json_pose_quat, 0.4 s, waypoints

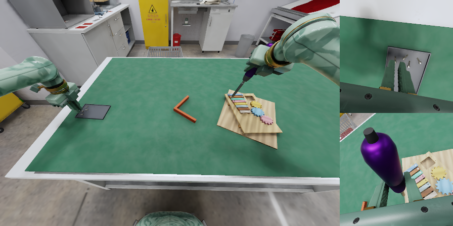R 639 -330 221, 68 -15 -72, -37 -92 -16, 31. L 587 452 43, 1 3 -100, 99 -15 0, 8. Base. Head 0 50. Camera 214 0 456, 65 0 -76, 0 -100 0
{"right": {"position": [0.639, -0.330, 0.221], "rotation": [0.005, -0.904, 0.205, -0.376], "gripper": 0.031}, "left": {"position": [0.587, 0.452, 0.043], "rotation": [0.007, -0.758, -0.652, -0.012], "gripper": 0.008}, "base": [0.000, 0.000, 0.000], "head": [0.001, 0.867]}

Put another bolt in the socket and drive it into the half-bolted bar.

{"right": {"position": [0.657, -0.394, 0.207], "rotation": [-0.050, -0.896, 0.112, -0.426], "gripper": 0.000}, "left": {"position": [0.585, 0.464, 0.039], "rotation": [0.009, -0.757, -0.653, -0.013], "gripper": 0.009}, "base": [0.000, 0.001, 0.000]}
